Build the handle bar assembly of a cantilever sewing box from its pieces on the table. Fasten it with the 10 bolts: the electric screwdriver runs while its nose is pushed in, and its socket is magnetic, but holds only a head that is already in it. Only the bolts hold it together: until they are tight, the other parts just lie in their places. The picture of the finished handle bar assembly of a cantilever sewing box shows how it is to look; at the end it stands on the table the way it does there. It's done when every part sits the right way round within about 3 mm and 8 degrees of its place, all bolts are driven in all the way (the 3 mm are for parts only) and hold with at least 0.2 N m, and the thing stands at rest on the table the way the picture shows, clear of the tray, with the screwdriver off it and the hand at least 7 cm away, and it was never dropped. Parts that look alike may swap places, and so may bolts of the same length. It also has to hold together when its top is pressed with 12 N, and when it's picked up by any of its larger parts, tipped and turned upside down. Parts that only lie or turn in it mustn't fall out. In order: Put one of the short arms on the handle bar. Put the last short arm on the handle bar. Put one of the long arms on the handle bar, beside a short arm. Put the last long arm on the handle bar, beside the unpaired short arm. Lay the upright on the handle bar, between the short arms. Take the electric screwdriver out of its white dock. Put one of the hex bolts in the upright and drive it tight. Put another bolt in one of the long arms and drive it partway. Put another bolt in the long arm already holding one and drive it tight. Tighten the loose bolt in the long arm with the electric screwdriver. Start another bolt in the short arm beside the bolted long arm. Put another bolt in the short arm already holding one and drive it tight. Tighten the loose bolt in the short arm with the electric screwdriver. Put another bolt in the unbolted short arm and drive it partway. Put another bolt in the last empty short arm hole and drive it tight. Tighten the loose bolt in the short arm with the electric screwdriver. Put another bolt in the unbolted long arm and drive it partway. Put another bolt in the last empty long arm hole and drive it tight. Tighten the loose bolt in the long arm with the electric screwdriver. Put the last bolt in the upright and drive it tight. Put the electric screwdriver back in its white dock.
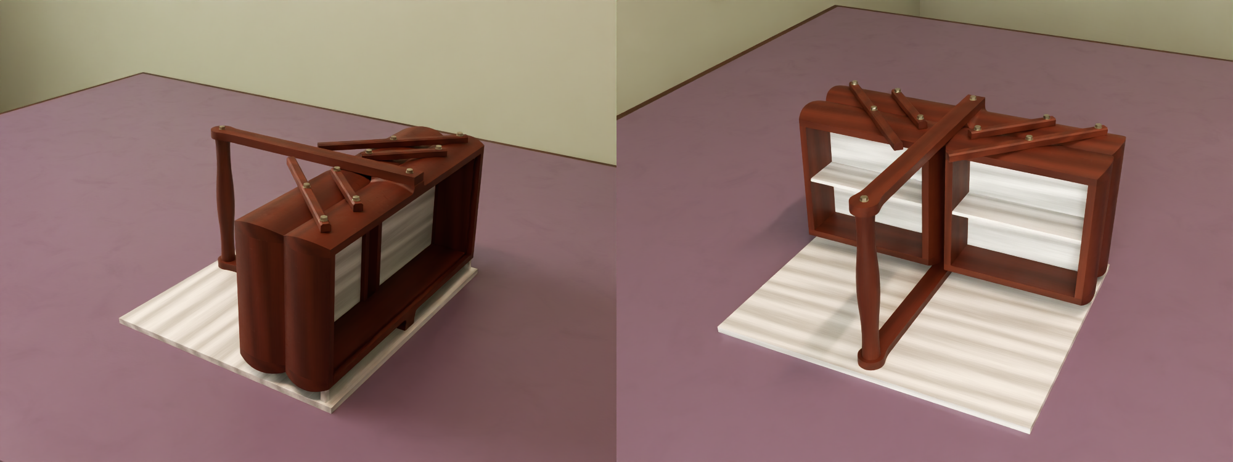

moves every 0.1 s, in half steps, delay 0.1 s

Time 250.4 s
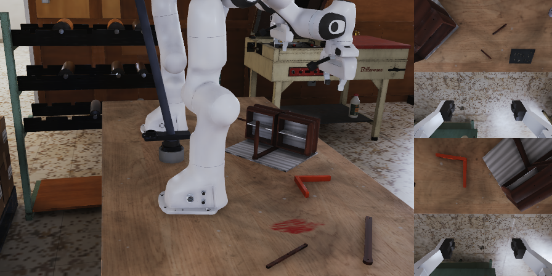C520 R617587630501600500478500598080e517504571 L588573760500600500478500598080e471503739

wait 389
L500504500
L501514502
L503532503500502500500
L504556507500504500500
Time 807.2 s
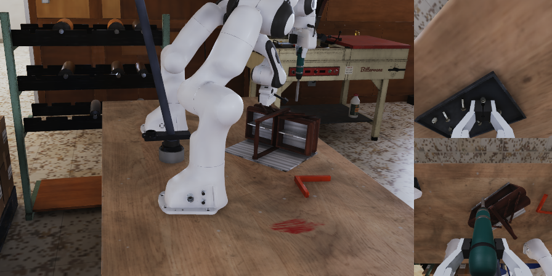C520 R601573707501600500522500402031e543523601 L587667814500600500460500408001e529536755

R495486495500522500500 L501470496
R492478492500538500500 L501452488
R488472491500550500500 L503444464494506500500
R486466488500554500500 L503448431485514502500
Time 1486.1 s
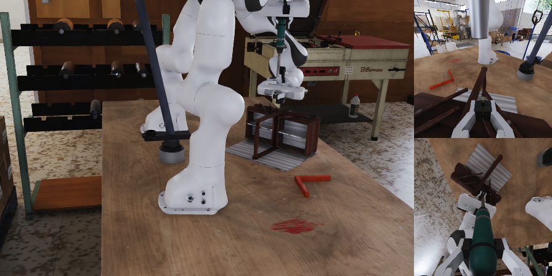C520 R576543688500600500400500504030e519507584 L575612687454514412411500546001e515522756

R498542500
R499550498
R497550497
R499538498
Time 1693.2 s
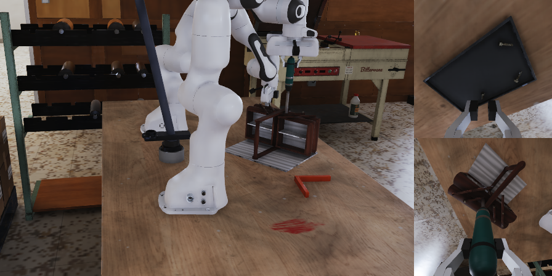C520 R586578676500600500400500504030e517505579 L588660822500600500538500593013e514532777

hold
hold
hold
hold
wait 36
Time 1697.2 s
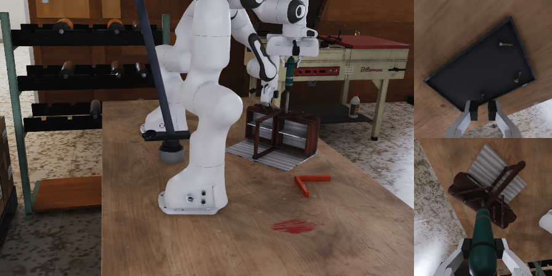C520 R586578676500600500400500504030e517505579 L588660822500600500538500593013e514532777

hold
hold
hold
hold
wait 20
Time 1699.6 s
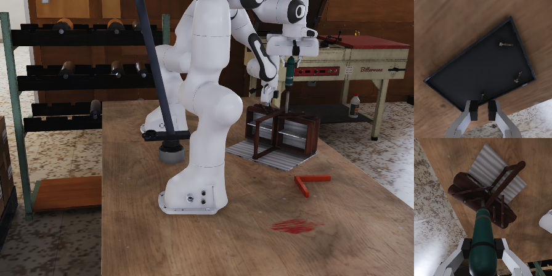C520 R586578676500600500400500504030e517505579 L588660822500600500538500593013e514532777

hold
hold
hold
hold
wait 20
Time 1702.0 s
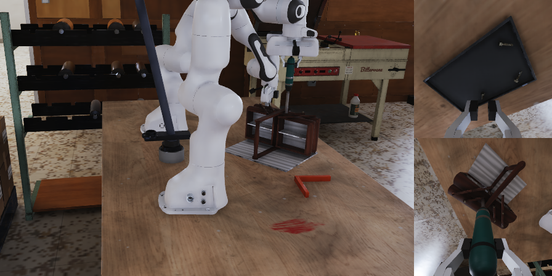C520 R586578676500600500400500504030e517505579 L588660822500600500538500593013e514532777

hold
hold
hold
hold
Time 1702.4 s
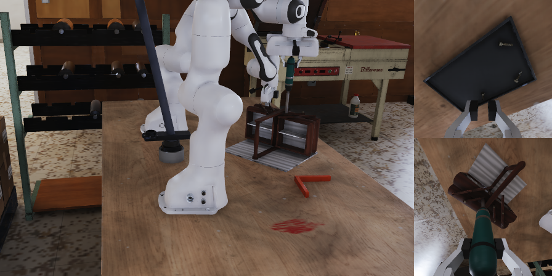C520 R586578676500600500400500504030e517505579 L588660822500600500538500593013e514532777

hold
hold
hold
hold
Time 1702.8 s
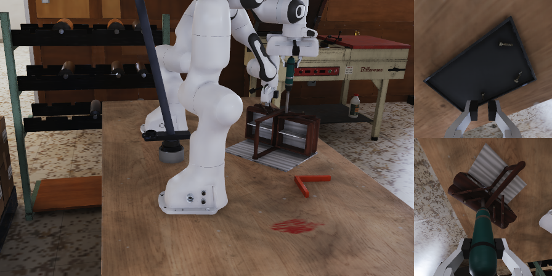C520 R586578676500600500400500504030e517505579 L588660822500600500538500593013e514532777

hold
hold
hold
hold
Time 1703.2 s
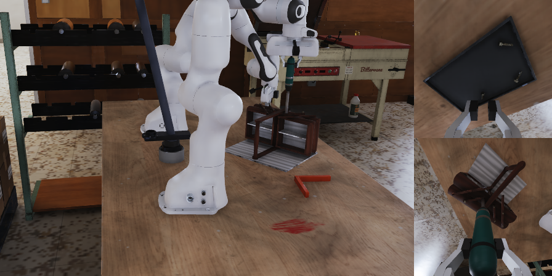C520 R586578676500600500400500504030e517505579 L588660822500600500538500593013e514532777

hold
hold
hold
hold
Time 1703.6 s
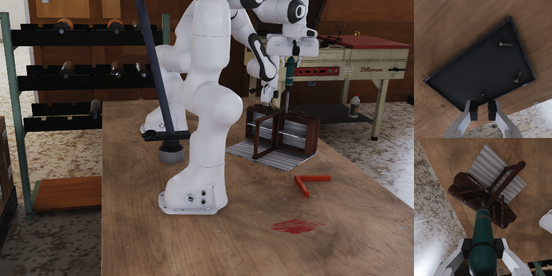C520 R586578676500600500400500504030e517505579 L588660822500600500538500593013e514532777

hold
hold
hold
hold
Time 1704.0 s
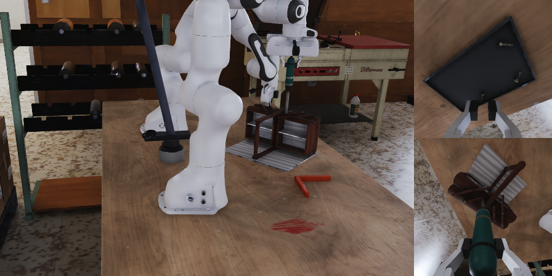C520 R586578676500600500400500504030e517505579 L588660822500600500538500593013e514532777

hold
hold
hold
hold
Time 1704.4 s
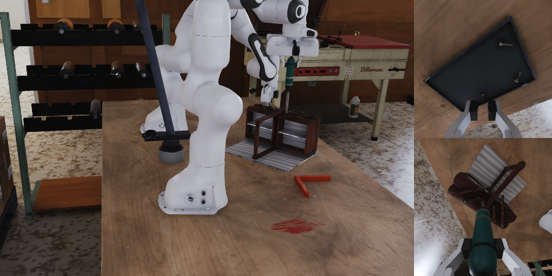C520 R586578676500600500400500504030e517505579 L588660822500600500538500593013e514532777

hold
hold
hold
hold
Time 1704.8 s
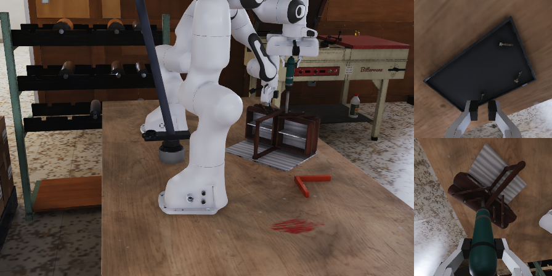C520 R586578676500600500400500504030e517505579 L588660822500600500538500593013e514532777

hold
hold
hold
hold
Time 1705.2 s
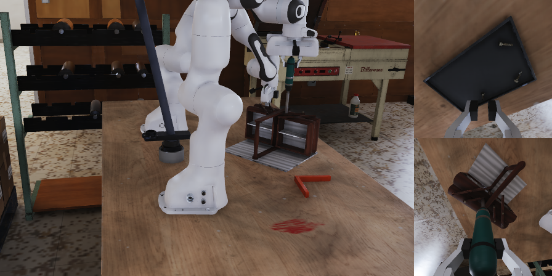C520 R586578676500600500400500504030e517505579 L588660822500600500538500593013e514532777

hold
hold
hold
hold
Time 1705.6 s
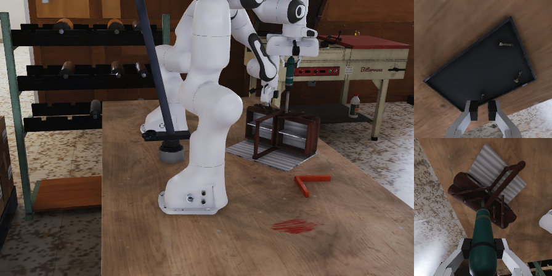C520 R586578676500600500400500504030e517505579 L588660822500600500538500593013e514532777

hold
hold
hold
hold
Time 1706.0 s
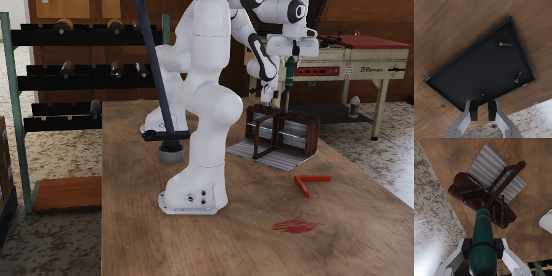C520 R586578676500600500400500504030e517505579 L588660822500600500538500593013e514532777

hold
hold
hold
hold
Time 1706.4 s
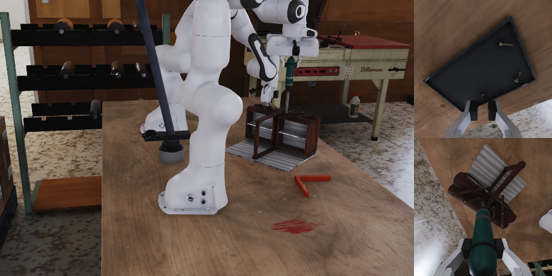C520 R586578676500600500400500504030e517505579 L588660822500600500538500593013e514532777

hold
hold
R500510500 L500502500500502500500
R500502500 L498508500500506500500
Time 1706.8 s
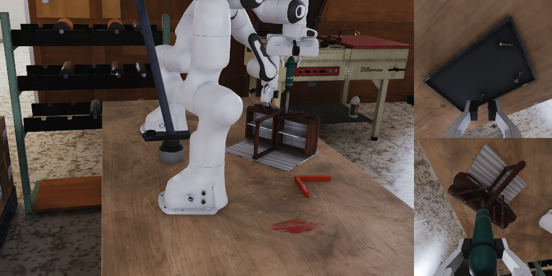C520 R586578676500600500400500504030e517505579 L588660822500600500538500593013e514532777

R504492501 L496514501500508500500
R514480501 L496516501500506500500
R531474502 L500512500
R552474505 L502510500
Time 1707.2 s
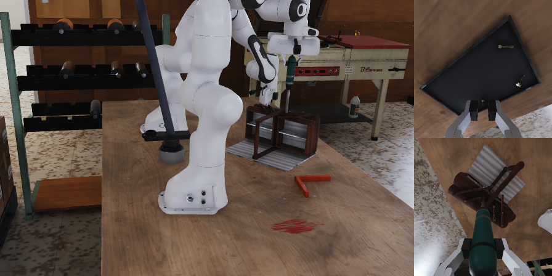C520 R587576676498600500400498504030e518505580 L587663822500600500542500591013e514533778

R562490507 L500508500
R564500506 L498508500
R554498505 L500504500
R534502504 L500504500
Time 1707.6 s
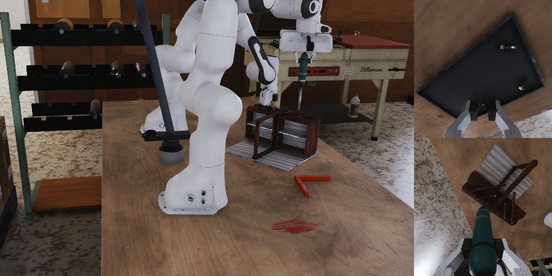C520 R599574677499600500400499504030e525508583 L587665822500600500542500591013e515534779

R516508502 L500504500
R506508501 L500504500
R500506500 L502504500
R500504500 L500504500
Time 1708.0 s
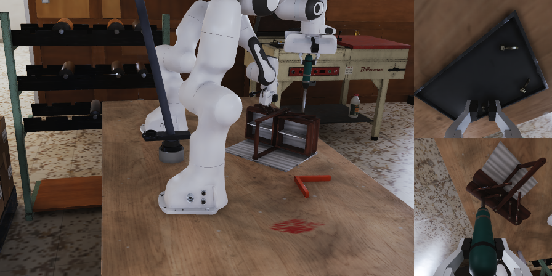C520 R603576678500600500400500504030e528509585 L587666822500600500542500591013e515535779

R500504500500506500500 L500504500
R500504500500534500500
R500504498500564500500 L500502500
R500504500500576500500
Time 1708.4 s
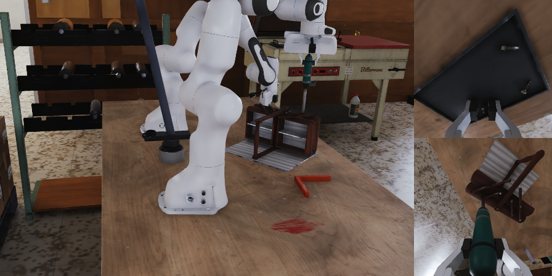C520 R603576678500600500401500514030e528509585 L587666822500600500542500591013e516535779

R500502502500562500500
R498500501500506500500
R500500500502452500500
R500498500502428500500
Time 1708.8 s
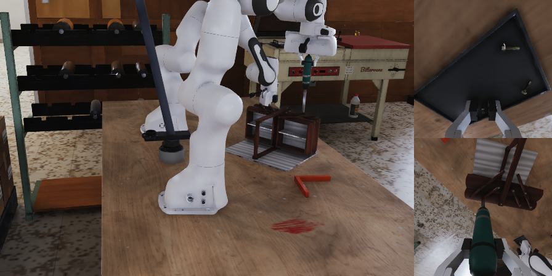C520 R603576678500600500410500543030e528509585 L587666822500600500542500591013e516535779

R500498502500424500500
R498498501500424500500
R500498500501426502500
R500498498501426502500
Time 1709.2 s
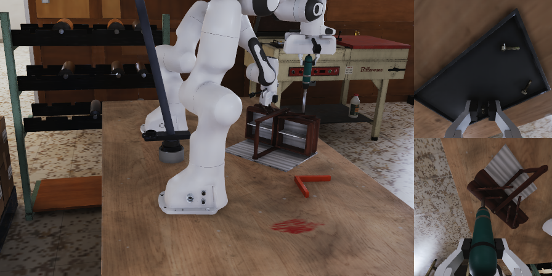C520 R603576678500600500401500487030e528509585 L587666822500600500542500591013e516535779

R498500500500434500500
R498500500500488500500
R500498498500546502500
R502498499500574502500
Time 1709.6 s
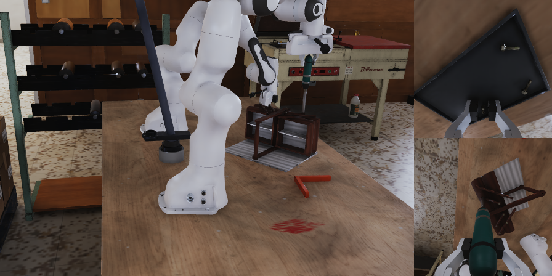C520 R603576678500600500407500463030e528509584 L587666822500600500542500591013e516535779

R500500500500572500500
R500500502500544500500
hold
R500500500
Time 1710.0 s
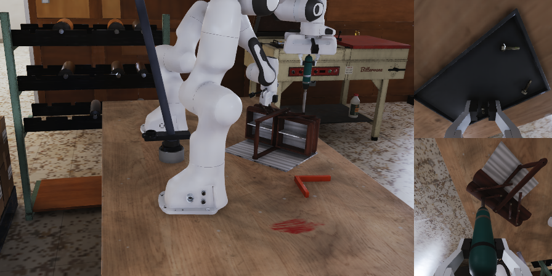C520 R603576678500600500400500504030e528509585 L587666822500600500542500591013e516535779

hold
hold
hold
hold
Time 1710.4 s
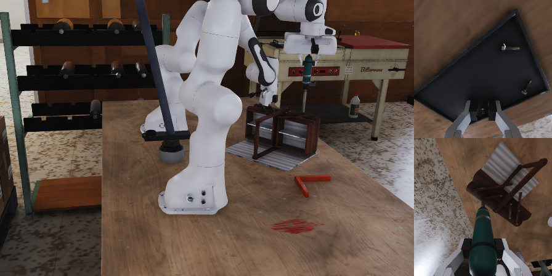C520 R603576678500600500400500503030e528509585 L587666822500600500542500591013e516535779

hold
hold
hold
R500500500500502500500
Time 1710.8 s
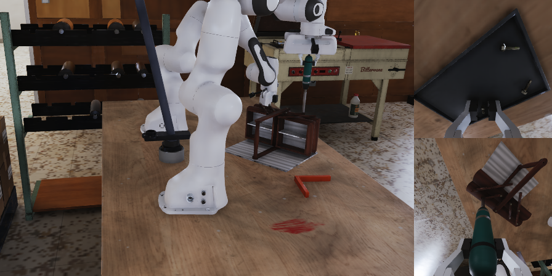C520 R603576678500600500400500503030e528509585 L587666822500600500542500591013e516535779

hold
hold
hold
hold
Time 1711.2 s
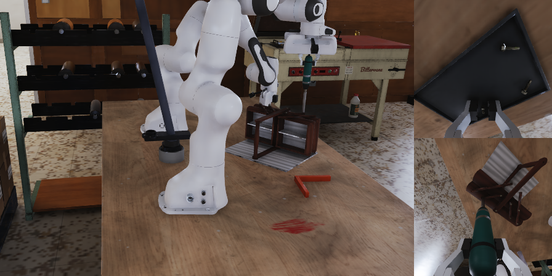C520 R603576678500600500400500504030e528509585 L587666822500600500542500591013e516535779

hold
hold
hold
hold
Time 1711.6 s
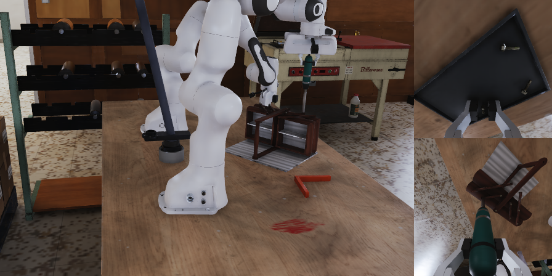C520 R603576678500600500400500504030e528509585 L587666822500600500542500591013e516535779

hold
hold
R500502500 L500500500500500500486
R500506500
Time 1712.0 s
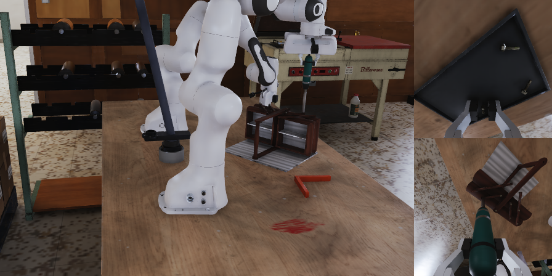C520 R603576678500600500400500504030e528509585 L587666822500600500542500591013e516535779

R500510500
R500512500
R500512500
R500512500
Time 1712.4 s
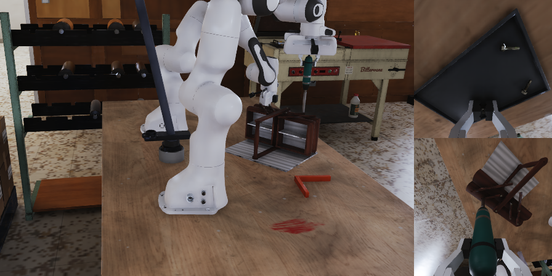C520 R603577678500600500400500504030e528509585 L587666822500600500542500591006e516535779

R500512500
hold
hold
hold
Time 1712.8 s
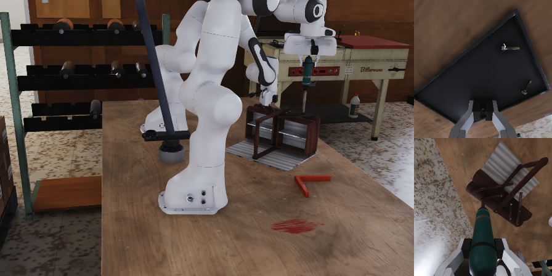C520 R603577678500600500400500504030e528509585 L587666822500600500542500591006e516535779

R500512500
hold
hold
hold
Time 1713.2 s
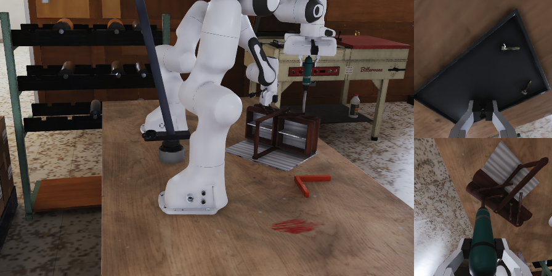C520 R603577678500600500400500504030e528509585 L587666822500600500542500591006e516535779

hold
hold
R498512500
hold
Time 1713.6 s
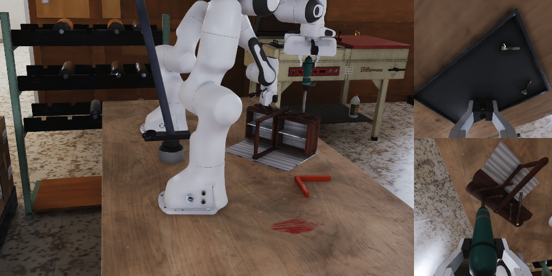C520 R603578678500600500400500504030e528509585 L587666822500600500542500591006e516535779

hold
R500512500
hold
hold
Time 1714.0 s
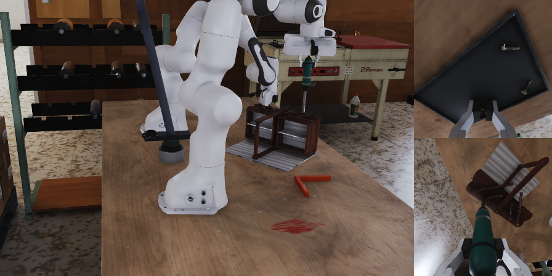C520 R603578678500600500400500504030e528509585 L587666822500600500542500591006e516535779

hold
R500512500
hold
hold
